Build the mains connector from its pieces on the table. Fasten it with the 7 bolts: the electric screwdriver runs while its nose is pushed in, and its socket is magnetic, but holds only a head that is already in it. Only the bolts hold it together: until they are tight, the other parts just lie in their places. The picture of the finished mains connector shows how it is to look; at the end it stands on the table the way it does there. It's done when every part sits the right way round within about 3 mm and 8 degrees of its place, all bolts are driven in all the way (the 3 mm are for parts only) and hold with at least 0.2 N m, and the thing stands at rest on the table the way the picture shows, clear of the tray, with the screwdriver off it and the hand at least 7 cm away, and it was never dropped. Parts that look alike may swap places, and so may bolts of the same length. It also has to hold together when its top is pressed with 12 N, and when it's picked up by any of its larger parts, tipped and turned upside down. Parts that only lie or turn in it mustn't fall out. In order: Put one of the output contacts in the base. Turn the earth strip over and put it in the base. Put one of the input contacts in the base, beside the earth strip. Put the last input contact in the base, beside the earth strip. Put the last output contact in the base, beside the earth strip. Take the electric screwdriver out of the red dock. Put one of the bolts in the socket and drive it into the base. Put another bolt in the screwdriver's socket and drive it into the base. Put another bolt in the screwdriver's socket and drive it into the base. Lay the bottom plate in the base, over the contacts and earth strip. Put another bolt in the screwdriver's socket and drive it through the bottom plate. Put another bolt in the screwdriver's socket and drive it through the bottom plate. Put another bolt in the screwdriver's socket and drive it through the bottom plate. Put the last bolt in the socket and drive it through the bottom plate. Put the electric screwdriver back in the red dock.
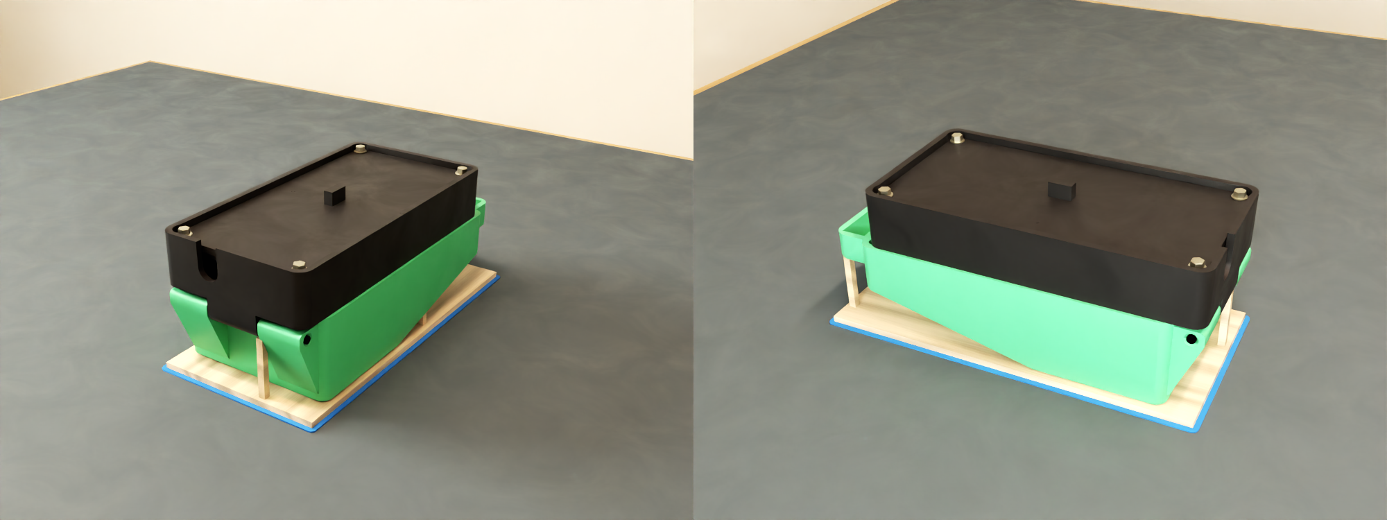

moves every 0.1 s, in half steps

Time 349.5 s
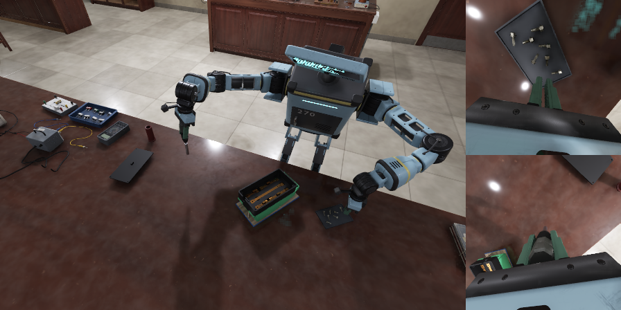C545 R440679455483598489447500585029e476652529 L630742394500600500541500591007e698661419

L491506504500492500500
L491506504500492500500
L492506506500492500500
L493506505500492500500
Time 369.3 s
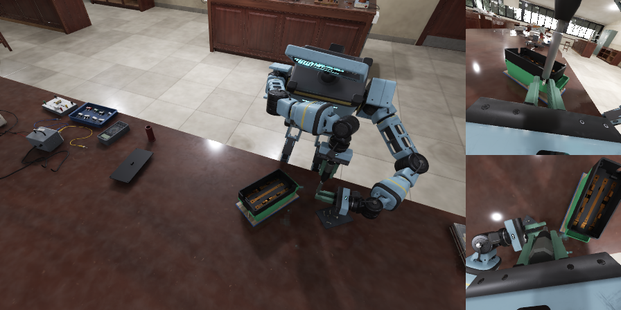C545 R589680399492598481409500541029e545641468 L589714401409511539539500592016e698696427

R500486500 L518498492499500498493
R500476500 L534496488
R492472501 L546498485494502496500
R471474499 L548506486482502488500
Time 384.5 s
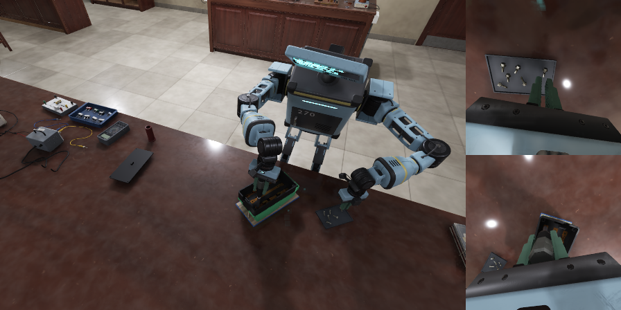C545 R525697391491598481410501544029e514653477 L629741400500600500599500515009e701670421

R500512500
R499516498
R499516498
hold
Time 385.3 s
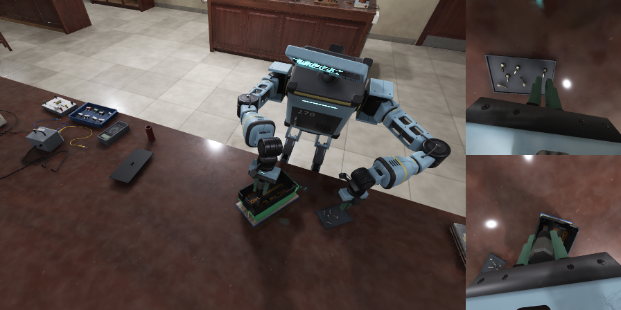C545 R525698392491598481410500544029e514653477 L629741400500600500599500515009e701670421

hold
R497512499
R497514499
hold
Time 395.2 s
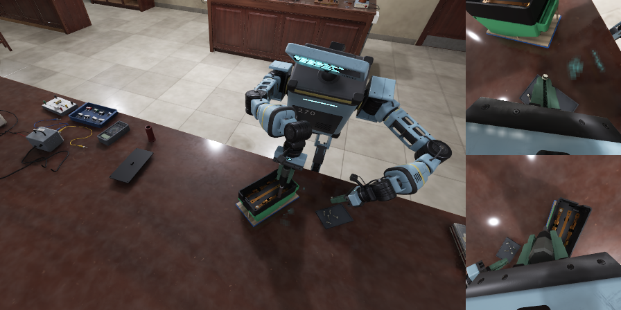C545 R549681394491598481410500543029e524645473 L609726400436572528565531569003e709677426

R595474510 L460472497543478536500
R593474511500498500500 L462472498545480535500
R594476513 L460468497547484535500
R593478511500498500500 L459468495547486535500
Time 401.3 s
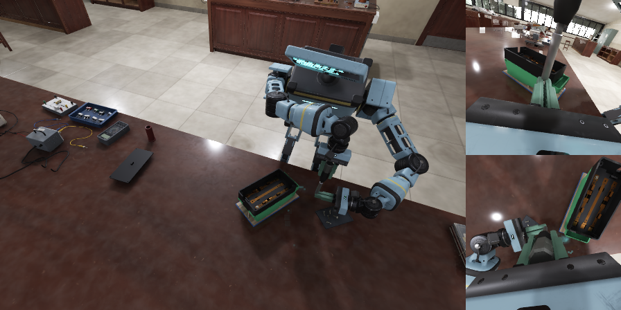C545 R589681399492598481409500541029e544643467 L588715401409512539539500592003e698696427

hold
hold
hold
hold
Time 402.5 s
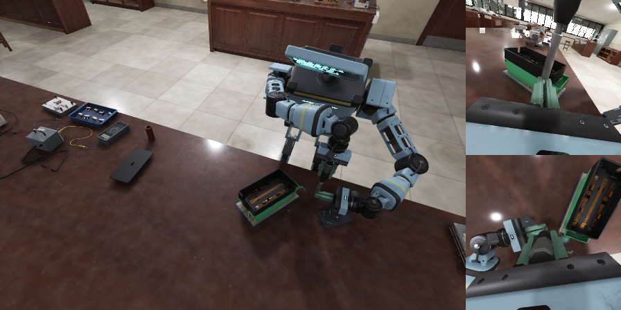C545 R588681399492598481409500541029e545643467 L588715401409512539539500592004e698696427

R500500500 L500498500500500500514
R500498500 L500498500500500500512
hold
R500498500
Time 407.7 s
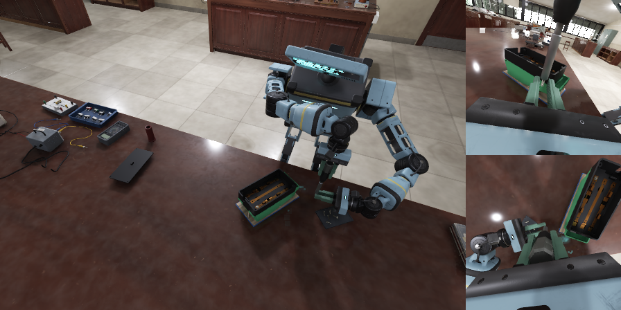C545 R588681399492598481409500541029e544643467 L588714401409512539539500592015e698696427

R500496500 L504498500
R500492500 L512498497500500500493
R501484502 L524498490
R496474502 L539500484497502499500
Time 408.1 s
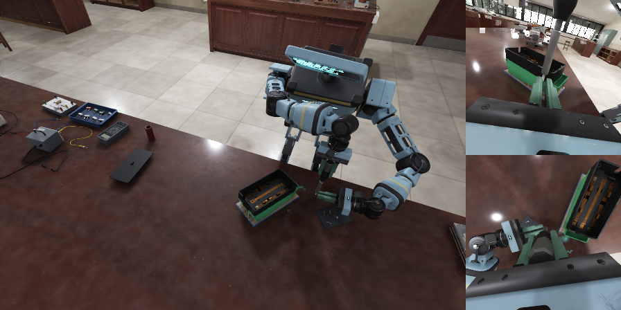C545 R588679399492598481409500541029e545642468 L592714399409512539539500592007e700696427

R489472500 L544502481489502494500
R476476499 L541508483475504487500
R450486499500502500500 L530518488462508477500
R419498499500504500500 L518526490453510470500
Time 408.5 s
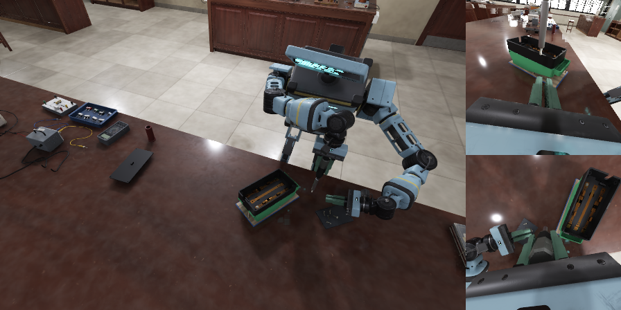C545 R583675399491598481409500541029e541640469 L599716396412527539543512590007e704691427

R404506499 L512528493450514469500e503450486
R405510501500502500500 L512526493452516468500
R411508500500504500500 L514524492454520467500
R411508500 L514526492453524465500
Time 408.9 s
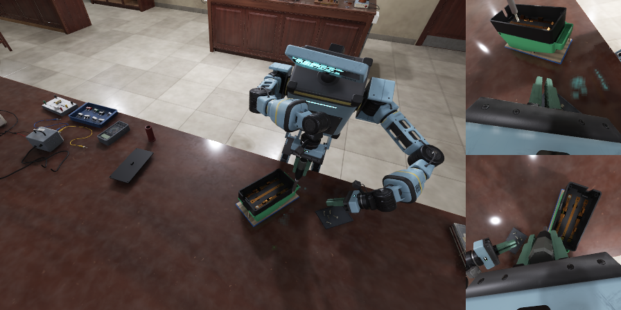C545 R560677399491598481410500544029e527642473 L603723394429564531561532572007e703681423

R407506500500504500500 L513526490454526463500
R399510501500504500500 L516526491456528462500
R399510501500504500500 L518524490460530462500
R404510499 L516522491465532463500
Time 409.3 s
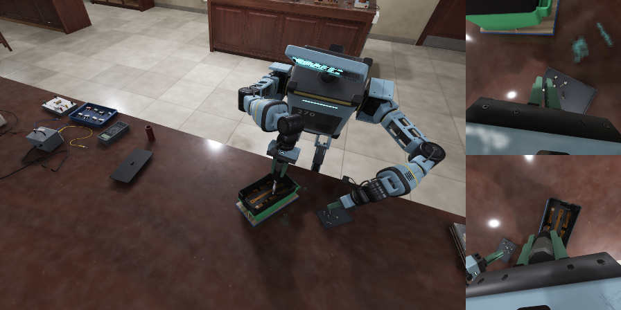C545 R538679399491598481411501546029e515644478 L606728392456588519583531546007e698674420

R408510497501504502500 L516520491469532461500
R409512499 L518520490470534459500
R426518500500502500500 L518520490472536460500e451470486
R454526500 L516522491477534460500
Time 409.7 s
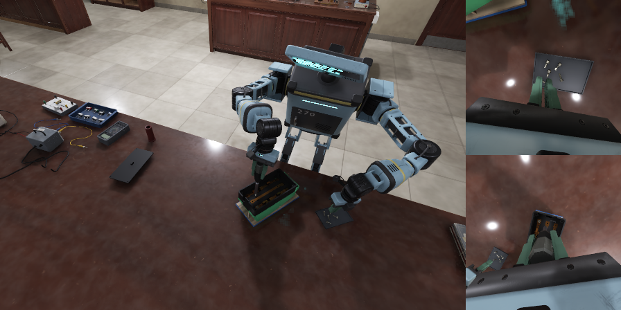C545 R521683399490598482412500548029e508647482 L610733390488599506598511516007e688668417

R480534500 L513528495483524470500
R496540500 L509534496490514482500
R503534501 L506534500496508491500
R502522499 L500526500
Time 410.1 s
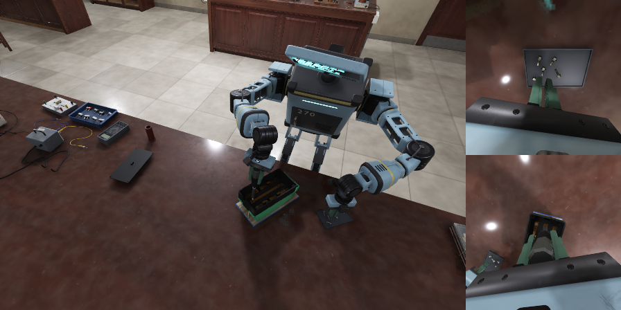C545 R520691399490598482412500548029e505651483 L612740389501600500600499506007e682668416

R500510500 L498516501
R501504502
hold
hold
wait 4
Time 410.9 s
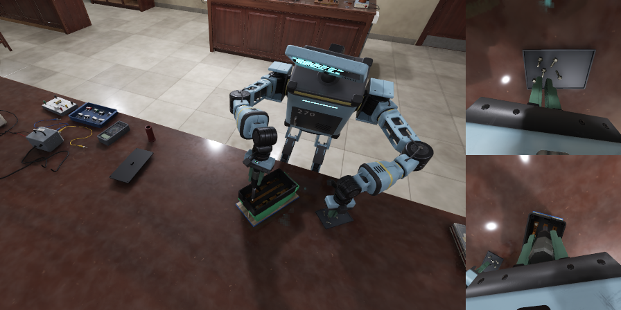C545 R520692399490598482412500548029e505652483 L611741389500600500600500506007e681669416

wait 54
R500502500
R500508500
R500510500
R500508500
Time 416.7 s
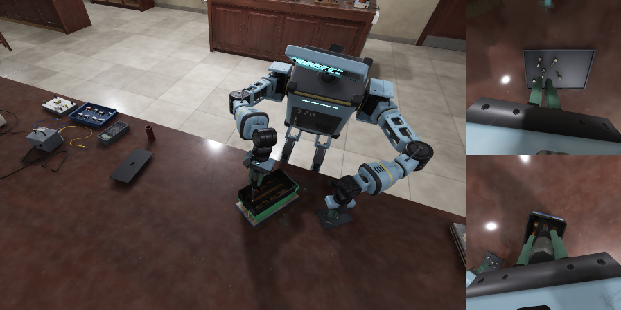C545 R520694399490598482412500548029e505653483 L611741389500600500600500506007e681669416

R500506500
R500504500
hold
hold
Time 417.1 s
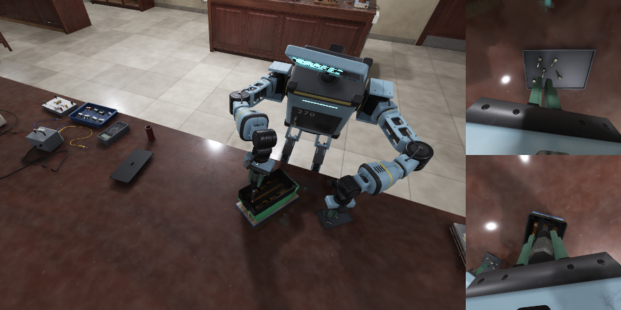C545 R519695399490598482412500548029e505653483 L611741389500600500600500506007e681669416

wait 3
R500504500
R500508500
R498512501
R500512500
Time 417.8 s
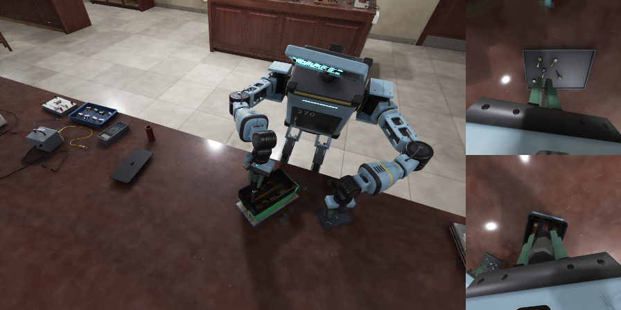C545 R519697399490598482412500548029e505654483 L611741389500600500600500506007e681669416

R500512500
R500514500
R500514500
hold
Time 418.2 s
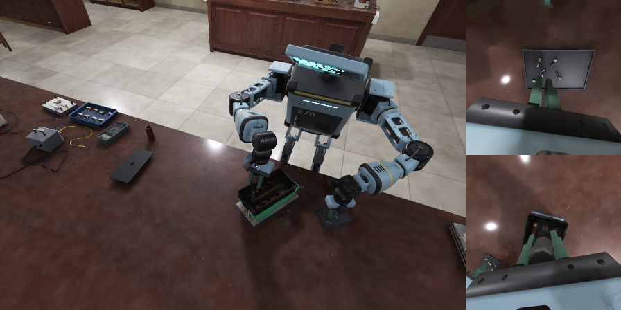C545 R520698399490598481412500548029e504655483 L611741389500600500600500506007e681669416

hold
hold
R497510499
R497512499
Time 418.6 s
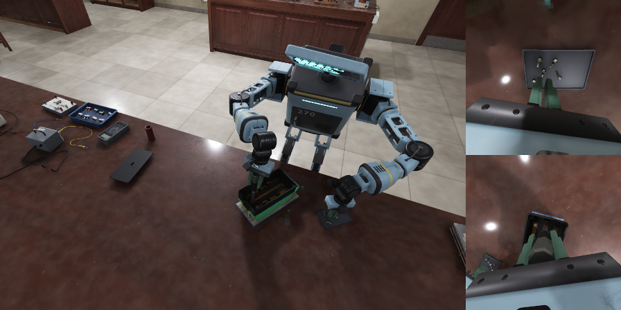C545 R520698399490598482412500548029e504655483 L611741389500600500600500506007e681669416

hold
R500512500 L499504498
R500512500 L499508498500498500500
L502512499500496500500
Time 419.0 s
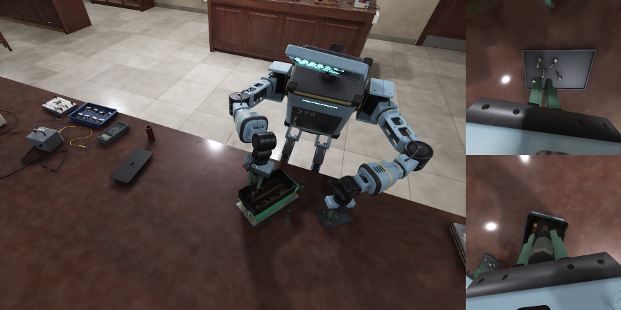C545 R520699399490598481412500548029e504655483 L611742389500600500600500506007e681669416

R499512498 L502512499500496500500
R499514498 L499512498500496500500
L499512498500496500500
L499512498
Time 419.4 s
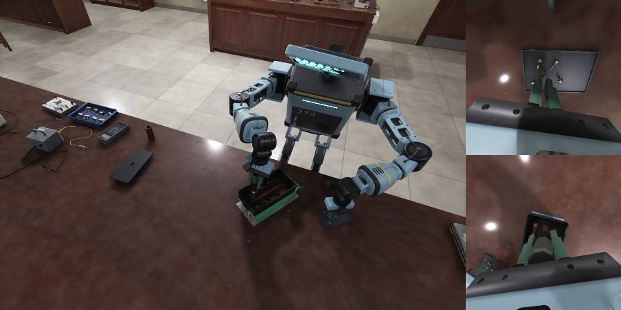C545 R520699399490598482412500548029e505655483 L612744389500600500600500510007e681671416

L499512498500498500500
R498512501 L499512498500496500500
L499512498
R499514498 L499512498
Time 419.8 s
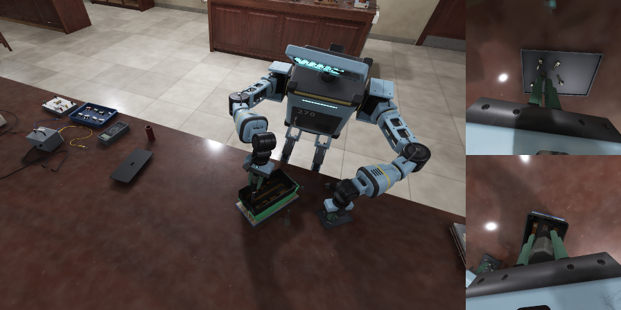C545 R519699399490598481412500548029e504655483 L612747389500600500599500512007e680672416

L500510500
L499506503
L498506505
R498512501 L499508503
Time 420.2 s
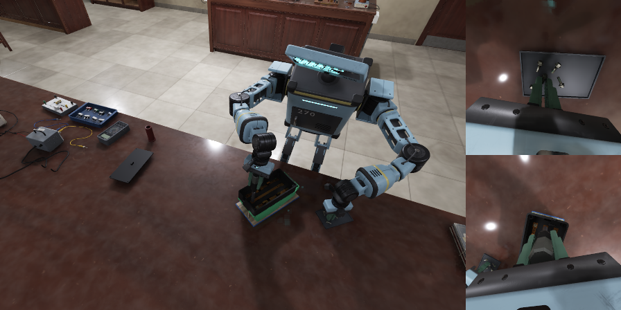C545 R520699399490598482412500548029e505655483 L611748390500600500599500512007e680673416

R498514501 L500508500
L499506498
L499506498
hold
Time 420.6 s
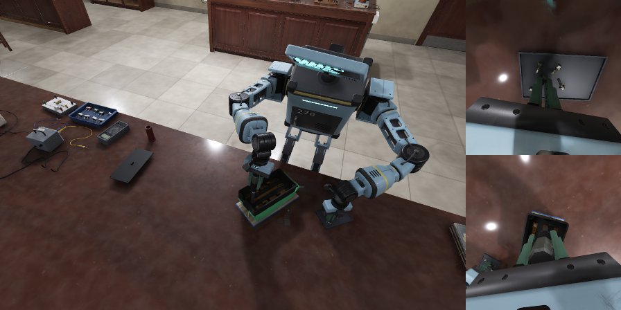C545 R519700399490598481412500548029e504656483 L611749390500600500599500512007e680673416

R499514498 L499500498
hold
hold
L498502501
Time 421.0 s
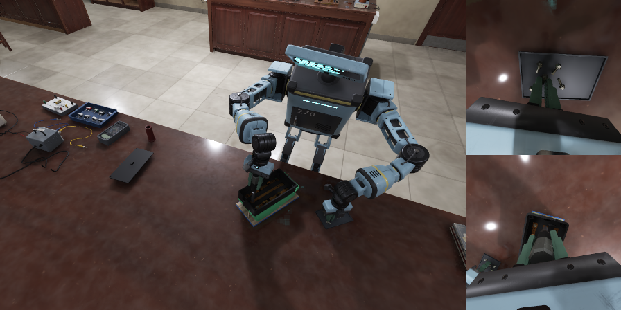C545 R520700399490598482412500548029e504656483 L611749390500600500599500512007e680673416

hold
hold
L500502500500500500493
hold
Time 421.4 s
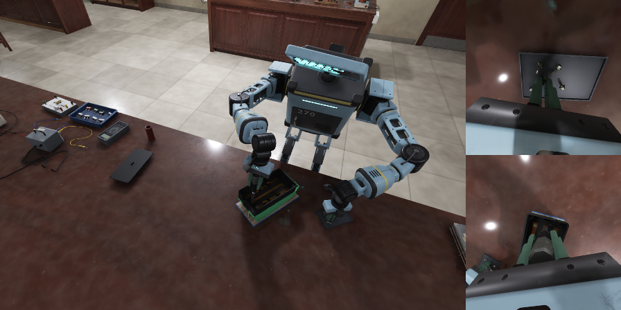C545 R520700399490598482412500547029e504656483 L611749390500600500599500512007e680673416

R500514500
hold
hold
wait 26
L499500498
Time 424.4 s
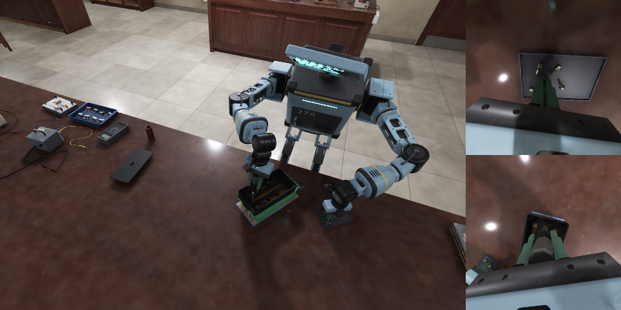C545 R520700399490598481412500548029e504656483 L611749390500600500599500512003e680673416

R499512498 L499496498
R498506501 L499486498
R498496501 L498466501501500502500
R498486501 L496450502504496505500
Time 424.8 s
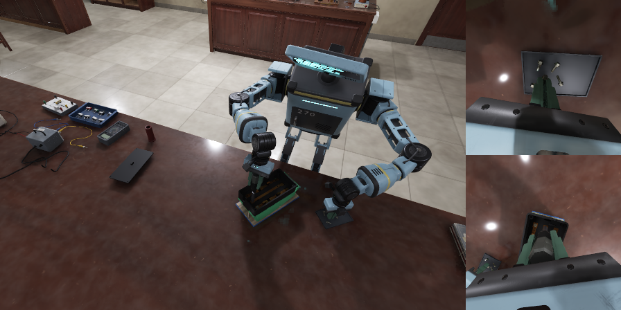C545 R519699399490598481412501548029e504655483 L611744390499600500599501512003e681672416

R500472500 L494446502507488512500
R503450501 L490454506512482523500
R514442503 L485464511518474533500
R529450501 L479474513526466541500
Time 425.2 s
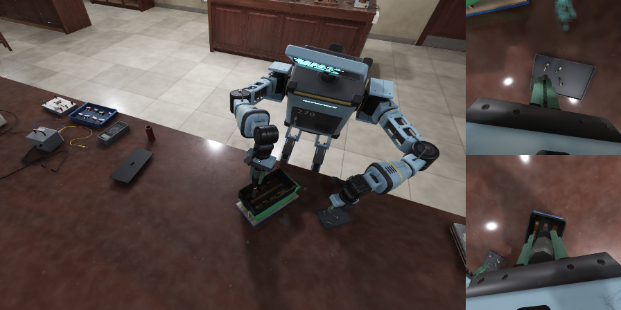C545 R521689400490598482412500548029e506651483 L608735392479597509594517529003e688670417

R556458498 L476476510529466542500
R579468497500498500500 L478476509530468540500
R591474499500496500500 L479476511533470538500
R591478501500496500500 L480476510535472537500
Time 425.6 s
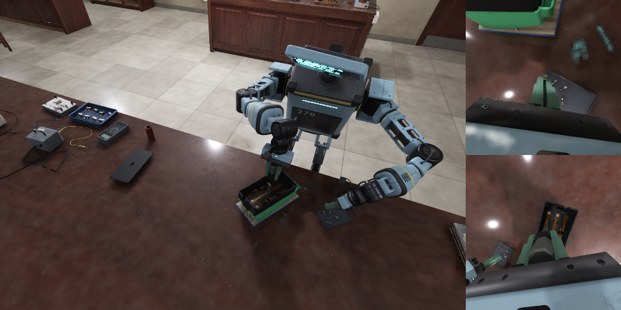C545 R538683399490598482411500546029e512647479 L603729394448583523576532556003e697676420

R590478501 L480472509540472538500
R590476501500496500500 L478470509541474537500e521530515
R595476504 L480470510543476536500
R599476504500496500500 L480470510545480535500
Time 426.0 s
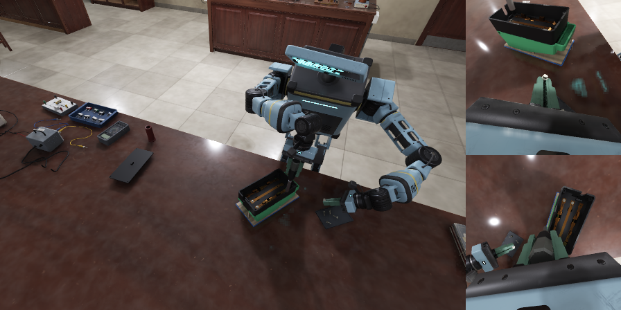C545 R556679399490598481411500545029e523643474 L599724396427560532557529577003e702683423

R598478500 L482468510547482535500
R593480500499498498500 L482468508549484534500
R592480503500496500500 L482470510546488533500
R588482502500496500500 L479474511542492528500
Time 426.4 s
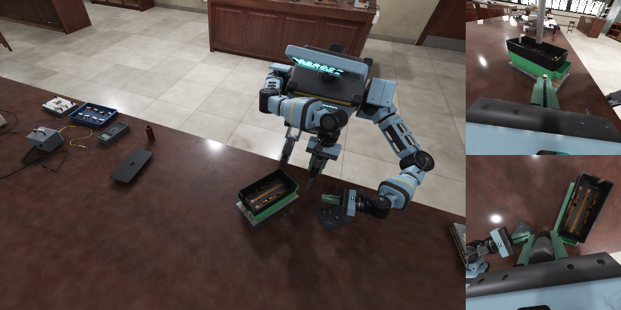C545 R579674399491598481409500542029e537640470 L595716398411523538541508591003e702692427

R574490500 L472482512530496520500
R551500498 L469492513518498512500
R525506498 L472496512509498505500
R508508499 L482500508
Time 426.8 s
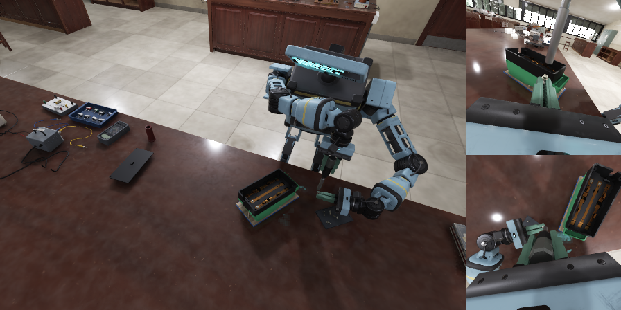C545 R588674399491598481409500542029e547639468 L589714400409511539539500592003e698698428

L492502506
R501500502500498500500
hold
R498498501
